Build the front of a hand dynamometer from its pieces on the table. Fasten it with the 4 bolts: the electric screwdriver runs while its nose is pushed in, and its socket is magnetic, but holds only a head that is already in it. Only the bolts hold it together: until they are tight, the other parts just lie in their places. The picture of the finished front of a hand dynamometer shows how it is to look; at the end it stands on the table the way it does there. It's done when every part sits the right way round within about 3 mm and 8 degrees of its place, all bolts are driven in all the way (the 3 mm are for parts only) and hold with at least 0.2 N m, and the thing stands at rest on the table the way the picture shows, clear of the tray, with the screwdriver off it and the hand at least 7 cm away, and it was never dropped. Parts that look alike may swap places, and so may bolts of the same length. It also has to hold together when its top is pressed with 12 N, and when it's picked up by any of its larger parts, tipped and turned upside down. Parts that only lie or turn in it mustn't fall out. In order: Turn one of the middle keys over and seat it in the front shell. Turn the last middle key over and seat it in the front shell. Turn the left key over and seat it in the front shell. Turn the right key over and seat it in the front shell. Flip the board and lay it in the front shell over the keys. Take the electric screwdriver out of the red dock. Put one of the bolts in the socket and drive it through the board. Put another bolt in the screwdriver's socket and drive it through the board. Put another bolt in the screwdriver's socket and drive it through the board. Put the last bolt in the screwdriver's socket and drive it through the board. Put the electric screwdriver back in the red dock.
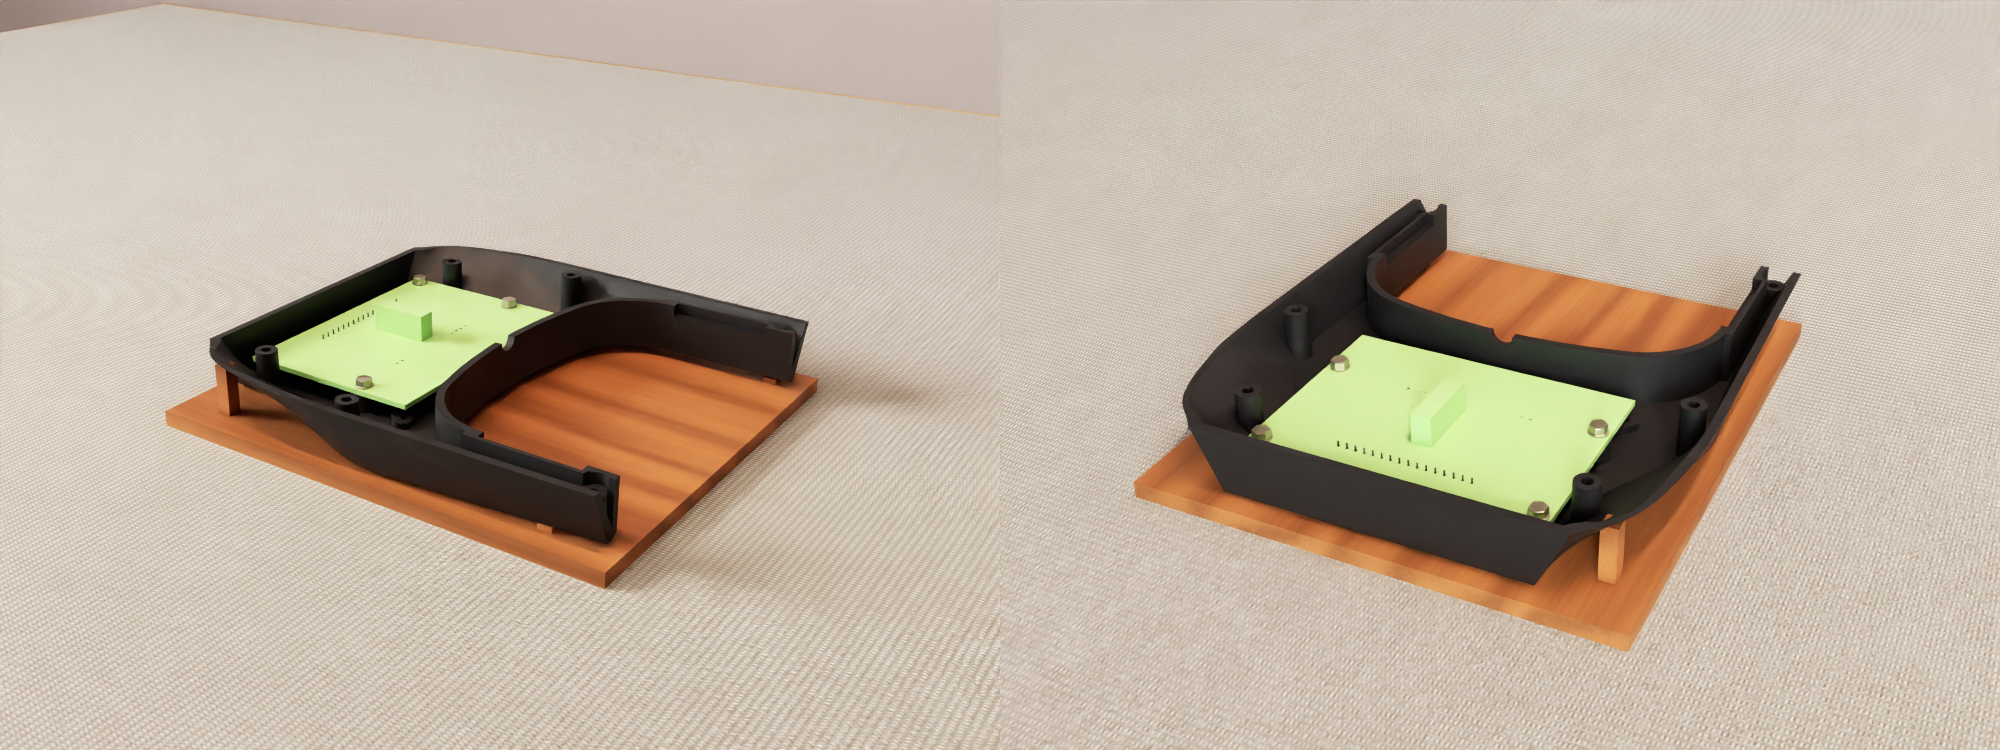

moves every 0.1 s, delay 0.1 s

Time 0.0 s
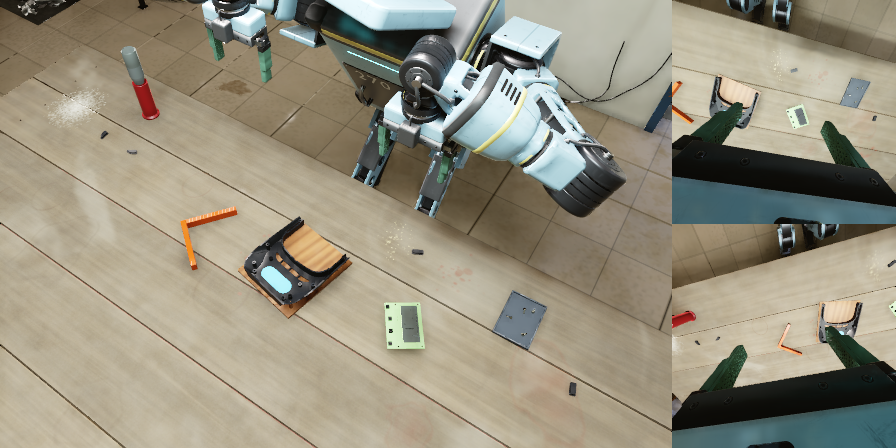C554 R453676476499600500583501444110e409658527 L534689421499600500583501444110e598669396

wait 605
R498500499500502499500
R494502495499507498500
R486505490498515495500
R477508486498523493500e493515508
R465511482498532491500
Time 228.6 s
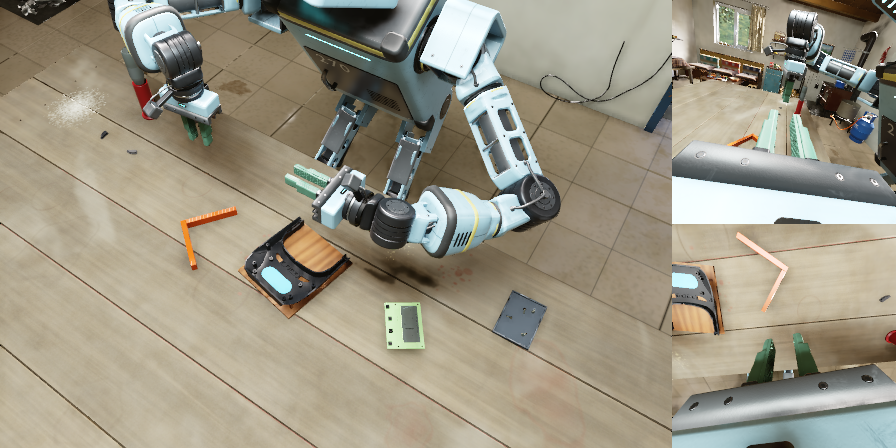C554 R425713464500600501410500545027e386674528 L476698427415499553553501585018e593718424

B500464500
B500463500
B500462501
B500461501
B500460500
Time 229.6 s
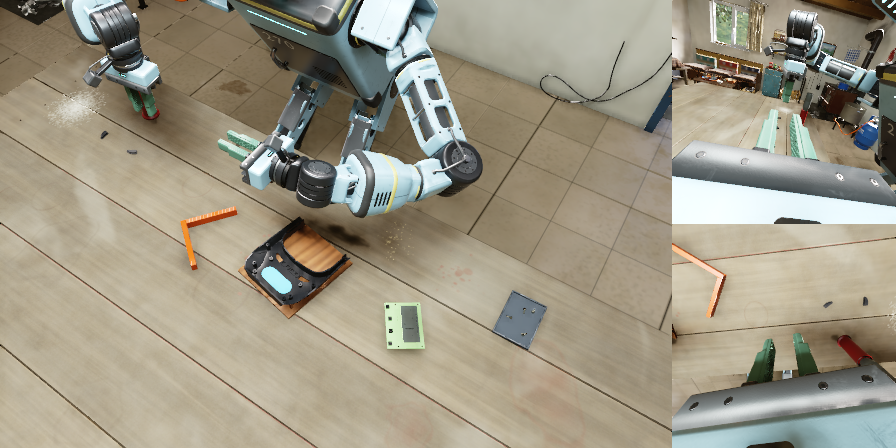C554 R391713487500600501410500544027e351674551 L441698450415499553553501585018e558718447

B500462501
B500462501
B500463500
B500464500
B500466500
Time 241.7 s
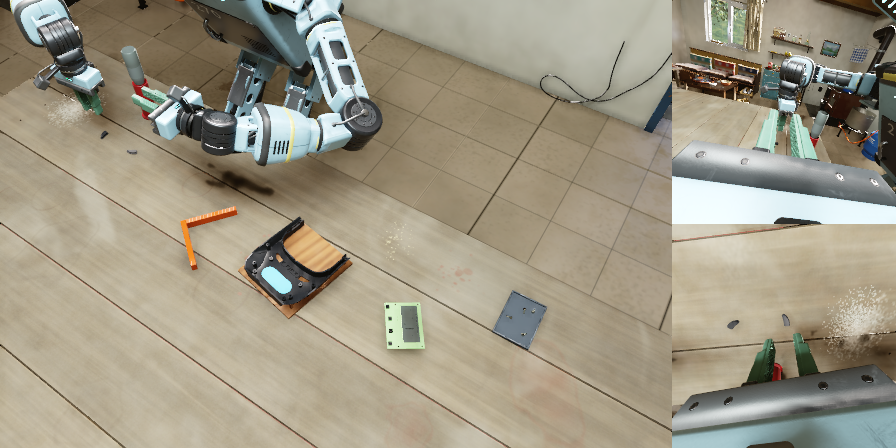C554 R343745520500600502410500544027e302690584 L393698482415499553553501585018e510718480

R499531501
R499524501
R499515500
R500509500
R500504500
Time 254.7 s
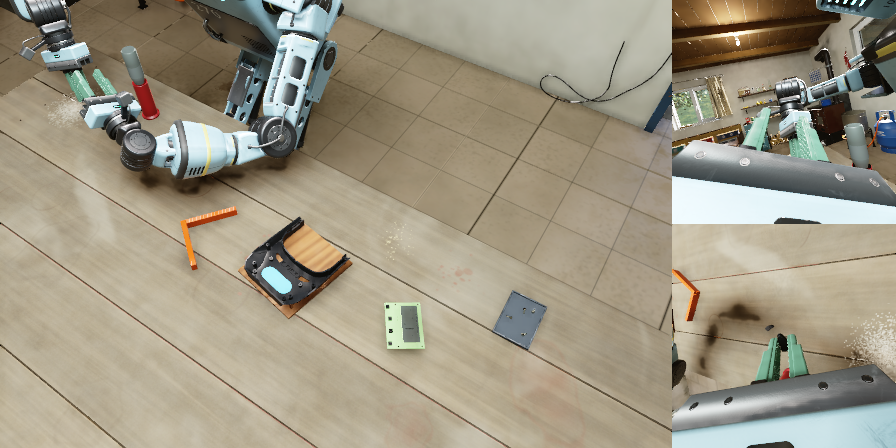C554 R343731517522588459412536530012e295692606 L360696499443463574557547567037e461737490

R500467496484497494500 L478512510499503515500
R500467497484497494500 L481513510499503514500
R501466496484498494500e499496521 L483512511500503512500e466494519
R500467496485498494500 L485507513500502508500
R499468497485498494500 L487501515500501505500
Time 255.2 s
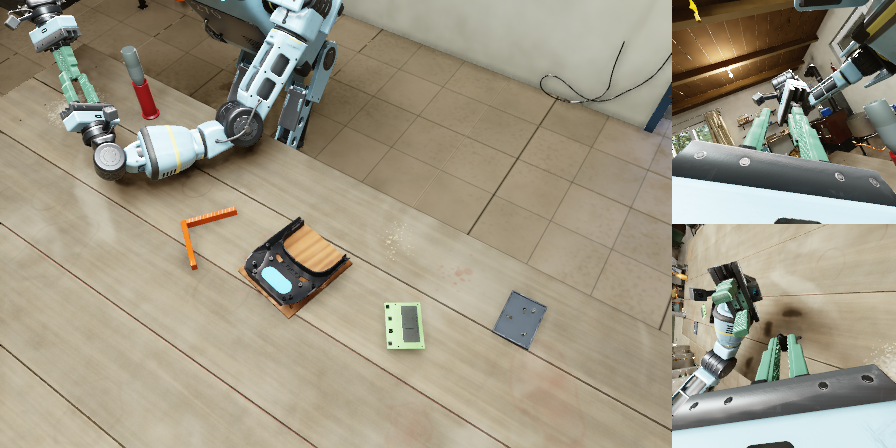C554 R343712515533569436415552512012e294690618 L349702505459451577547561564037e440735500

R499472498486498495500 L491497514499500503500
R500476498489498496500 L494495512
R500483498492499497500 L497495508500500500500
R500490498495500498500 L498497504
R500495499 L498499502
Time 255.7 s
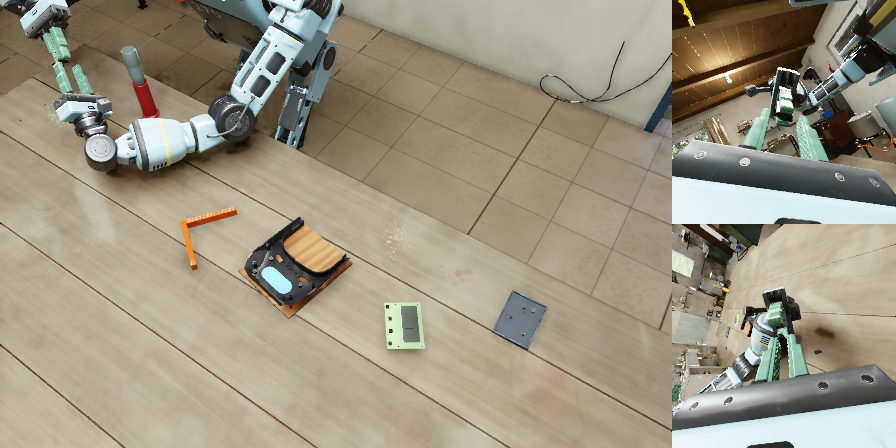C554 R343700514540552425419559498012e294690625 L346700511461450577544563564037e435735504

R500498500499500500500
hold
hold
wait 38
L500500500500500500503
L500499501
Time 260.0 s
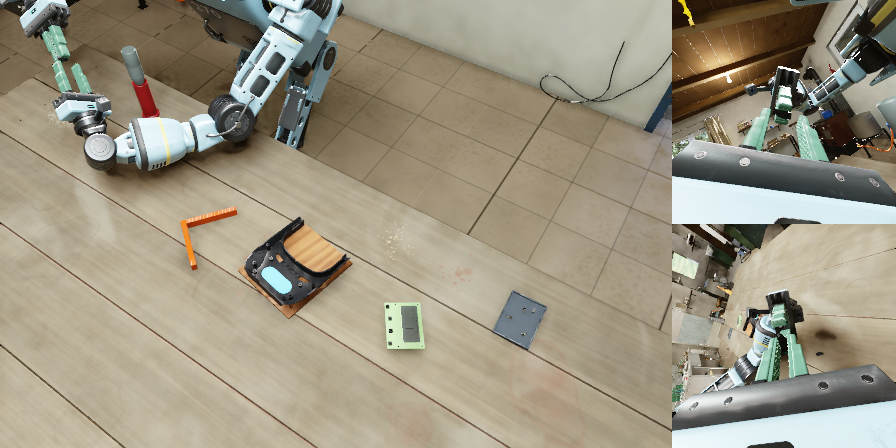C554 R343699514540551424420559498012e294690625 L345700511461450577545563564037e435735504

L499497502500500500497
L498496504
L497495505500499499497
L496496505
L497497504
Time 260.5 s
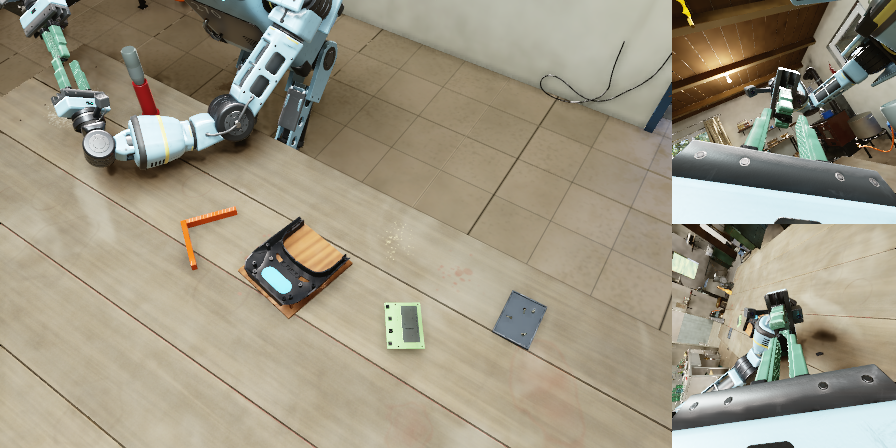C554 R343699514540551424420559498012e294690625 L344698513460450577544563564035e435735504

L498497503
L499498502
hold
L500500500500500500503
hold
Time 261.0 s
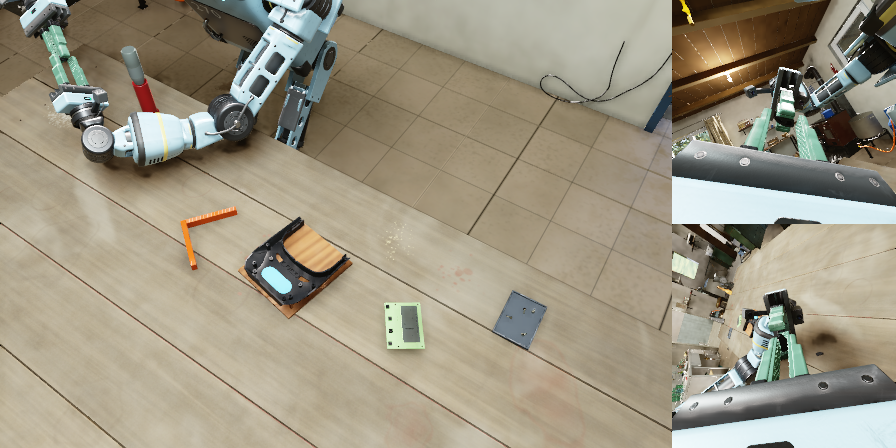C554 R343699514540551424420559498012e294690625 L343697514460450577545563564035e434735505

L500500500500500500497
hold
hold
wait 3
L500500500500500500503
L500500500500500500495
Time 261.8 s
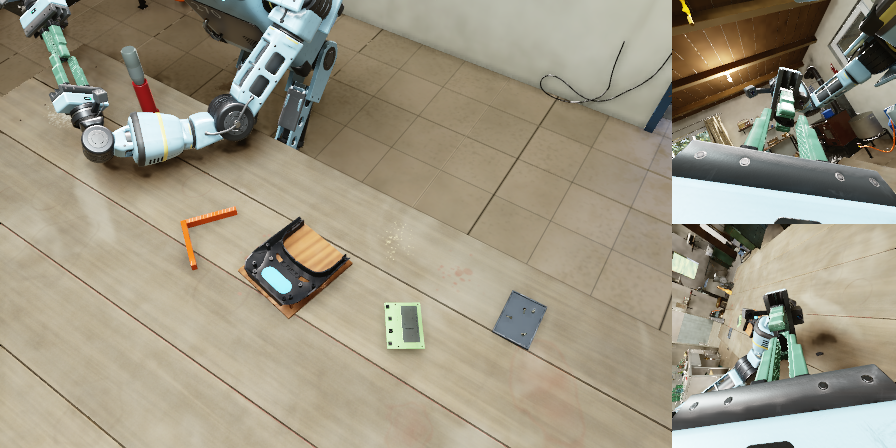C554 R343699514540551424420559498012e294690625 L343697514460450577545563564035e434735505

L500500500500500500495
L500500500500500500495
L500500500500500500495
L500500500500499500495
L500500500
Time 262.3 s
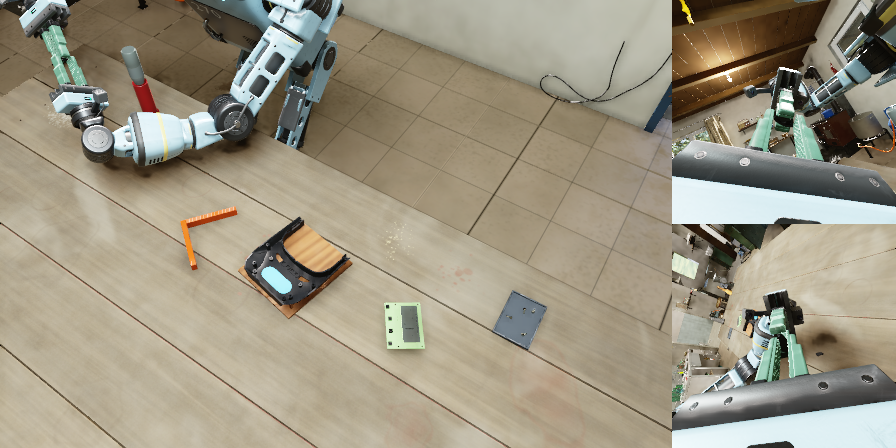C554 R343699514540551424420559497012e294690625 L343697514460450577545563564027e434735505

hold
hold
L499500499500500500495
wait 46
R501500500500499500507
hold
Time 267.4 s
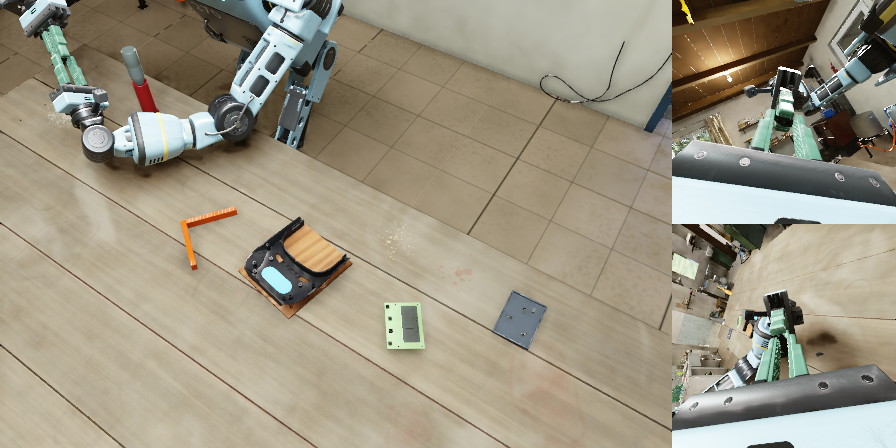C554 R343699514540551424419559498012e294690625 L343697514460450577544563564026e434735505

L500500500
hold
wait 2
R499500501
R499499502
R498497504 L501501499
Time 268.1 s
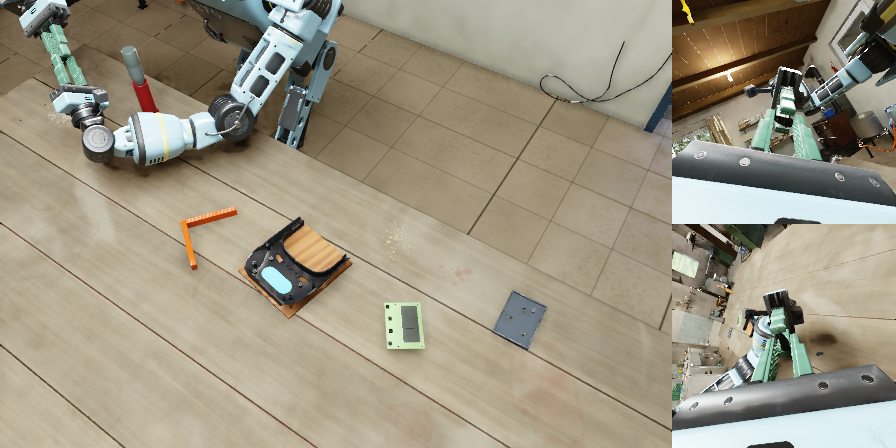C554 R343699514541551424420559497019e294691625 L343697514459450577544563564026e435735505

R496495507 L502502496
R494492511 L506505492499500500500
R492489517 L510508488496500499500
R490486522 L517511484493499498500
R487483526 L524512482489499498500
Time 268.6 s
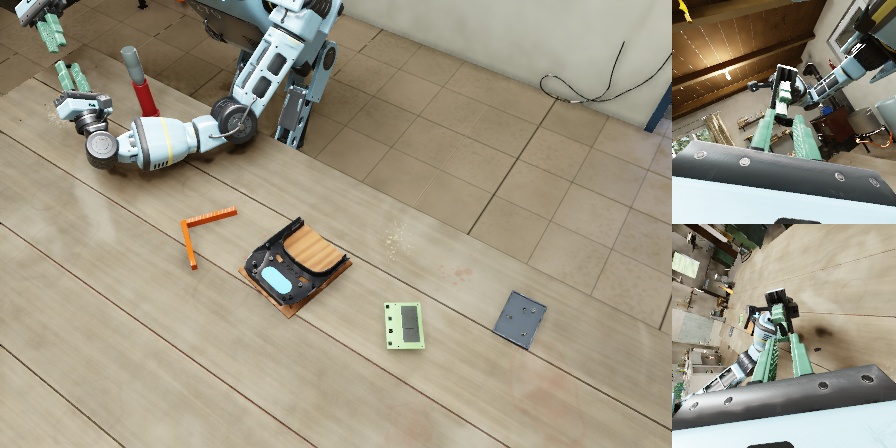C554 R340695520540551424420559497019e294689631 L347700510459454578545565562026e437735503

R486483527 L528514480486499498500
R488483526 L531514479484499497500
R490486521 L533516477483499497500
R492490515 L535517476482500497500
R495495509 L535517476482500497500e530489477
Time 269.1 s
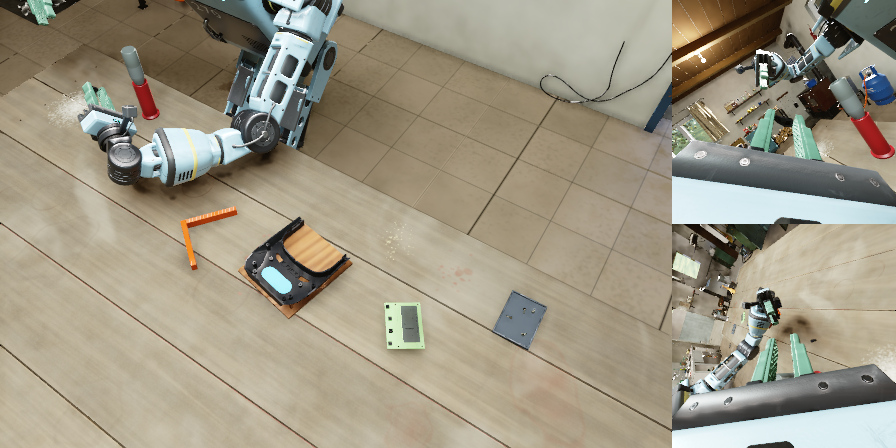C554 R333686534540551424419559497019e297685646 L363708499455479587547577543026e451735492

R497498504 L535516475482500497500
L535515475482500496500
L536514474482501496500
L536514475482501497500
L536514475482501497500
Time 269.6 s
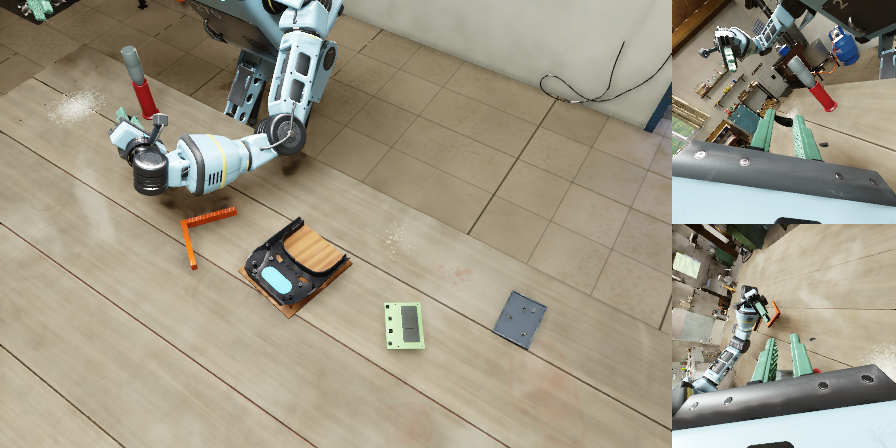C554 R332685535541551424420559497019e298684648 L383717485455513588552584515026e466729482

L535514475483502497500
L535514475483503496500
L534514475482503496500e526480488
L535513475482502496500e529477488
L535513474482502496500e528476490
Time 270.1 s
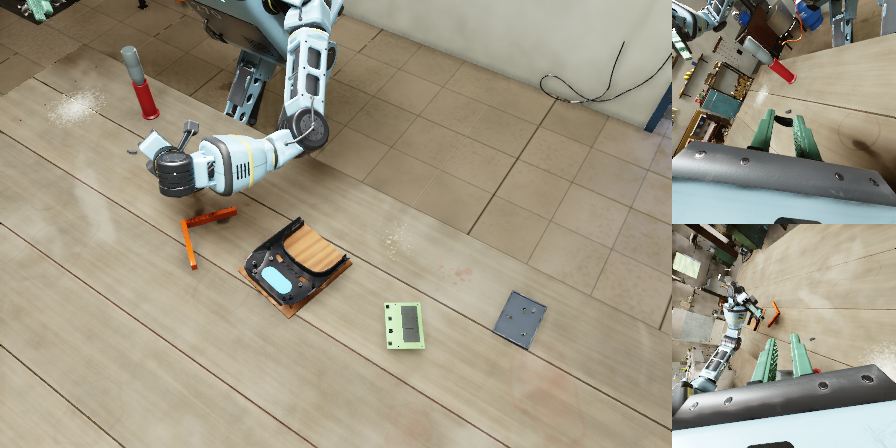C554 R332685535541551424420559497019e298684648 L402725472459544580557580485026e480721476

L535513474482503496500e526477493
L535513474483504496500e525477494
L535512473483504496500
L535512472483504495500e521484498
L535512472483504495500
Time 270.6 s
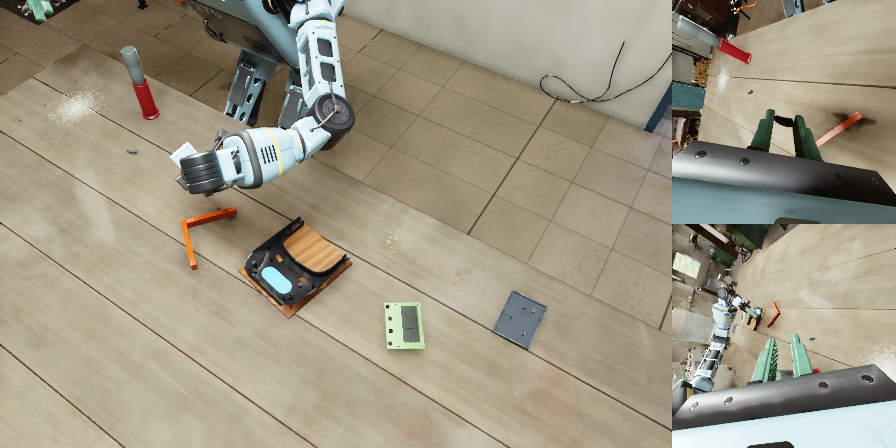C554 R332685535541551424420559497019e298684648 L421732457468570563561566457026e494709472

L535513472483504495500
L536513473483505494500
L536513474483505494500
L536513473483505494500
L537515472483505494500
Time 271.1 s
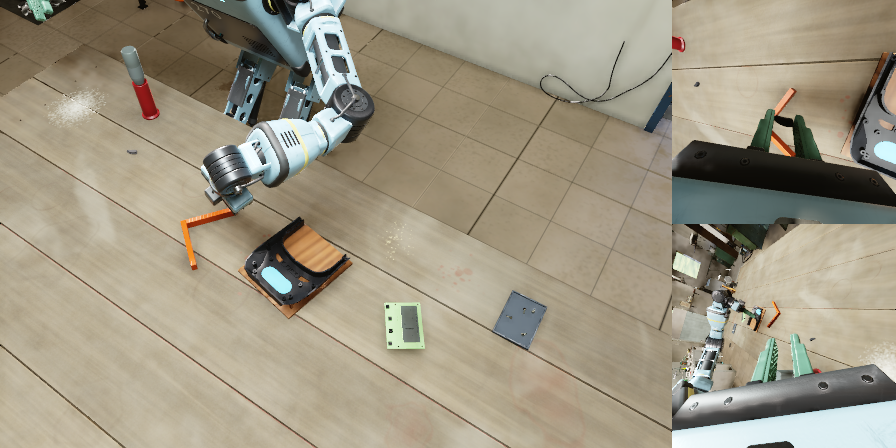C554 R332685535541551424420559497019e298685648 L441739442481590539562542434026e505704473

L536517473484505494500e520493506
L535518474484505493500
L534517474484505493500
L530518476486504494500
L525518479488504495500
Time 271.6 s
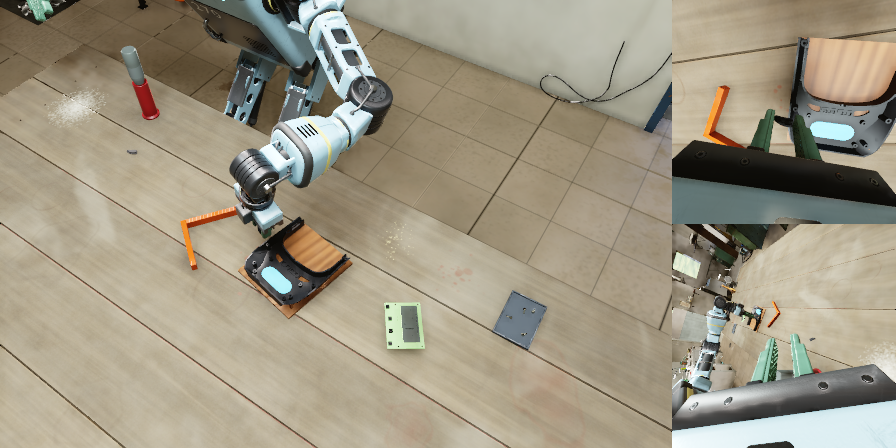C554 R332685535541551424420559497019e298684648 L460748428495599512558513420026e515701476

L519519484490503495500
L513516489493502497500
L507512495
L502508498499500500500
L500505500
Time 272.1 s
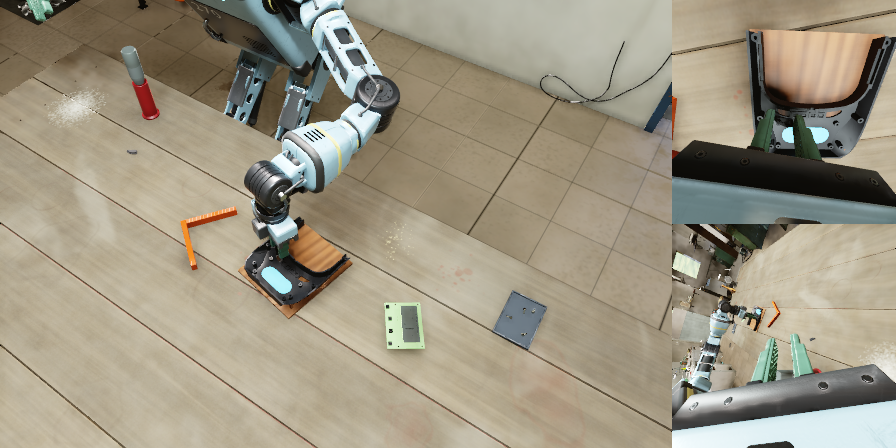C554 R332685535541551424420559497019e298684648 L468757421501600500555499417026e519702478

hold
hold
L500500500
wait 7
L500502500499500499500
L500504499498500499500
L499507499497500499500
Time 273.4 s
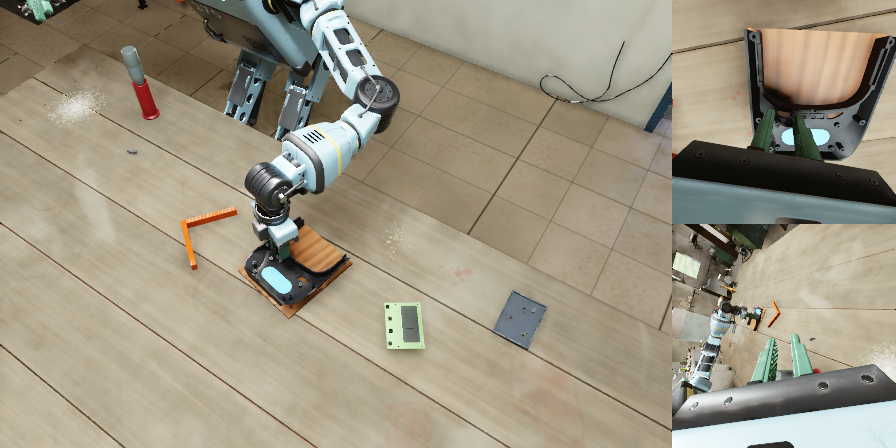C554 R332685535541551424420559497019e298684648 L468758421501600499555498417026e519703479

L499508499497499498500
L500508499
L500506499498500499500
L500504500
hold
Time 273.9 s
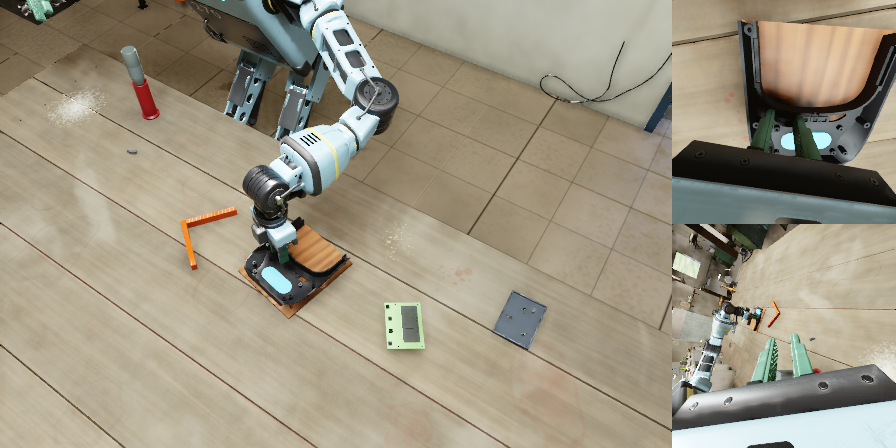C554 R332685535541551424420559497019e298684648 L468762421504600494556493417026e519704479

L500501500
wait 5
L500501500
hold
L500501501
L500501501
